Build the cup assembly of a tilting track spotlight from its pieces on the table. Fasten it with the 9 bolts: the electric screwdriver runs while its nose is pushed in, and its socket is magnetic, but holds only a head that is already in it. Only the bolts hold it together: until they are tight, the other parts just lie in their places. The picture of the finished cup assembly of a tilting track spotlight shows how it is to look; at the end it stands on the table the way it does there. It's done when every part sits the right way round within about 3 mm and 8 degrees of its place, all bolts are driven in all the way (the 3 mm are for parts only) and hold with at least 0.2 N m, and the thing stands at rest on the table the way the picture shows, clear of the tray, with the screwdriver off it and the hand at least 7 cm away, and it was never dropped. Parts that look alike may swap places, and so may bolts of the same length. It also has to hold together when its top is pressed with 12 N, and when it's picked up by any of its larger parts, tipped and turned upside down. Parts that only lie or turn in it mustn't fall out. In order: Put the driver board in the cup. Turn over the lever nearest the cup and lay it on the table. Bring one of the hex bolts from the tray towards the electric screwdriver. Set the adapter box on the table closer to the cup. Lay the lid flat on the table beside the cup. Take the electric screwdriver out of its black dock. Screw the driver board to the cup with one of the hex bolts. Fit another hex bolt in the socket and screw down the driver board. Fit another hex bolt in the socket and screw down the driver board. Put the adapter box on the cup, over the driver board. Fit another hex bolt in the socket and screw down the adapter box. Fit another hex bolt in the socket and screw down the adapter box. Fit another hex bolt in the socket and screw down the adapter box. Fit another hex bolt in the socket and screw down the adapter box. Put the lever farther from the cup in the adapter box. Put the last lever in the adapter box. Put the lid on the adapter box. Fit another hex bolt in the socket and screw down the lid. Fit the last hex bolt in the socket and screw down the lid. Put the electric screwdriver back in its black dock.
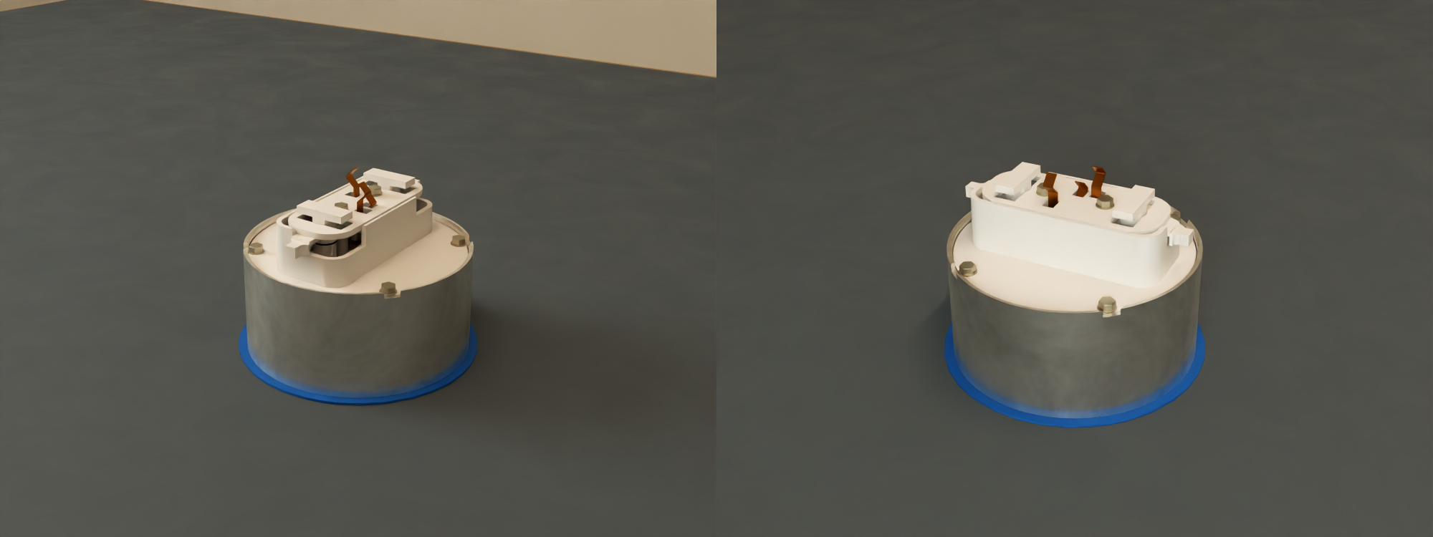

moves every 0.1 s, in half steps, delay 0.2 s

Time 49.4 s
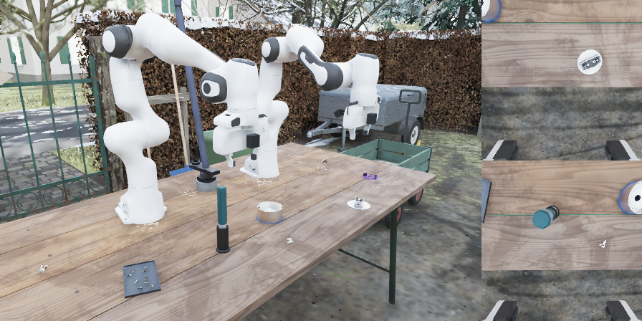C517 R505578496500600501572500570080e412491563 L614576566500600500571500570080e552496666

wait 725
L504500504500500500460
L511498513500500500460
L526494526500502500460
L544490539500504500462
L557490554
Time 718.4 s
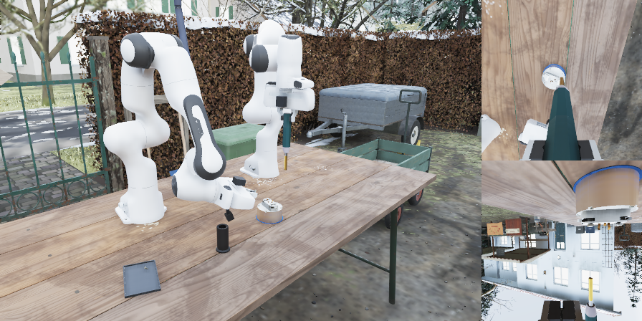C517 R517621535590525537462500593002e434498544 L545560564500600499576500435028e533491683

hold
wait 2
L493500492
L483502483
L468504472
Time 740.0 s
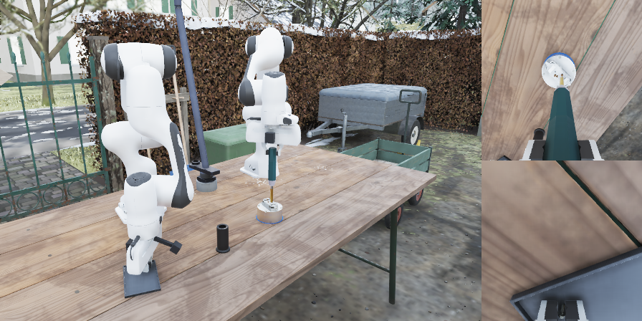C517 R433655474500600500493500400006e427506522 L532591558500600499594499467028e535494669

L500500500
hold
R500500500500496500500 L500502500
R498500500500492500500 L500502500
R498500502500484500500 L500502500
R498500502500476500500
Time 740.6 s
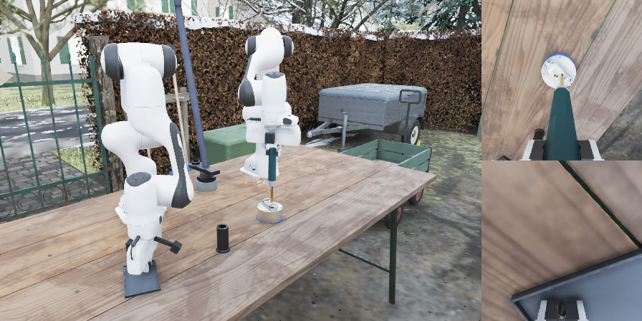C517 R432655474500600500495500400006e427506521 L532591558500600499594499467028e535494669

R496500502500472500500
R494500502500470500500
R496500502500472500500
R498500502500478500505
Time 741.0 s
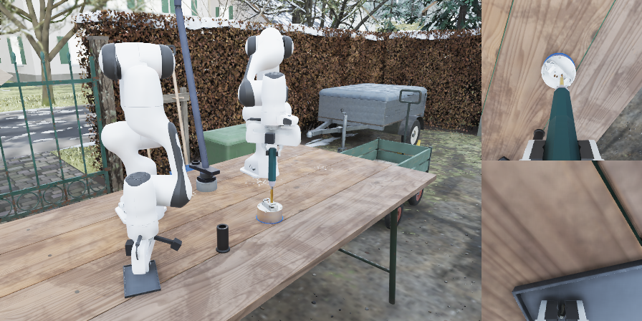C517 R432655474500600500516500401006e425506521 L532591558500600499594499467028e535494668

R500500502500486500500
R500500500
hold
hold
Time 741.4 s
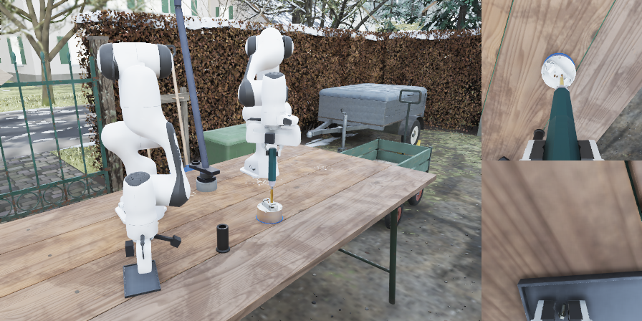C517 R431655475500600500527500404011e424506521 L532591558501600499594499467028e535494669

R502500500500504500500
R504500500500508500500
R506500498500514500500
R506500500500520500500
R508500500500522500500
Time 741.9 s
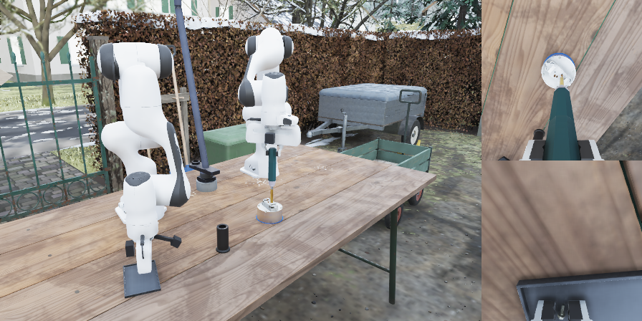C517 R432655474500600500523500403011e425506521 L532591558501600499594499467028e535494669

R508500500500520500500
R506500500500514500500
hold
hold
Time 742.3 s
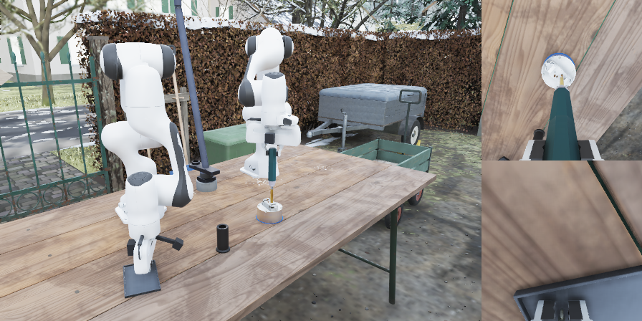C517 R434655475500600500508500400011e427506522 L532591558501600499594499467028e535494669

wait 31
R500500500500500500497
hold
R500500500500500500508
R500500500500500500497
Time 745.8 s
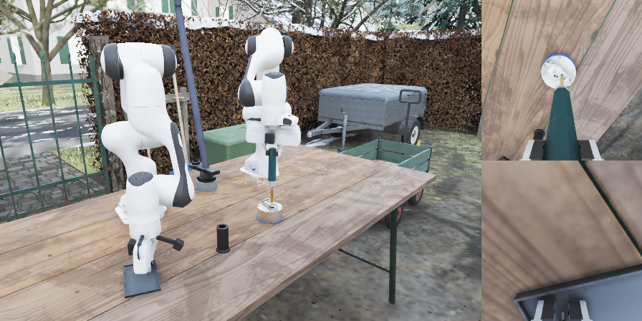C517 R434655475500600500507500400008e427506522 L532591558501600499594499467028e535494669

R500500500500500500497
R498500500
R494498500500500500497
R494498500
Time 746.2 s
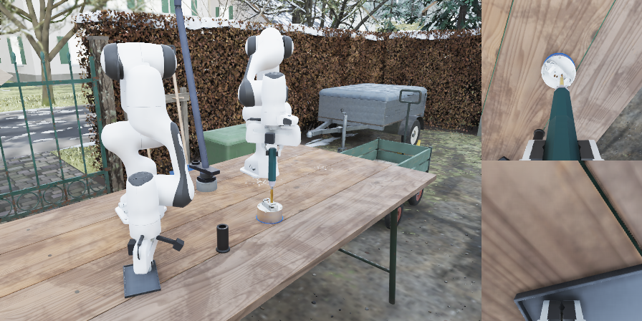C517 R434655475500600500507500400002e427506522 L532591558501600499594499467028e535494669

hold
R500500500500500500508
R500500500500500500508
hold
